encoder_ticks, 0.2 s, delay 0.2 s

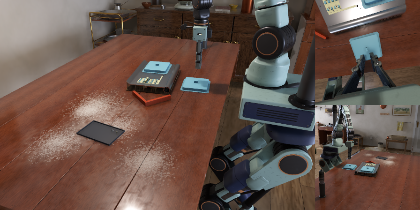R joints 26 18 -16 125 6 38 -52, 317 -250 119, -2 -2 -100, 11 -99 2, 20. Torso joints 306. Base. Camera 111 928 554, 29 -82 -49, -94 -33 0
2341,2252,1865,3467,2113,2483,1460,20,306,0,0,2048

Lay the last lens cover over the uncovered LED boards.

2356,2256,1871,3473,2135,2468,1446,20,306,0,0,2048
